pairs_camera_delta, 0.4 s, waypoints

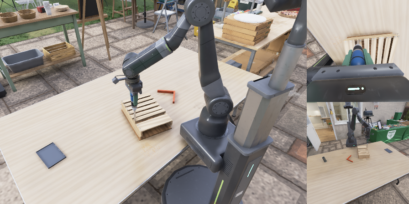R -102 -5 1087, -1 80 60, -44 -55 71, 32. Base. Camera 1645, 0 -79 -61

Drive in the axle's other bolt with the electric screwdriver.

position x=+1 y=+3 z=+2 rotation rx=-0.1 ry=+0.2 rz=+0.0 grip=-32
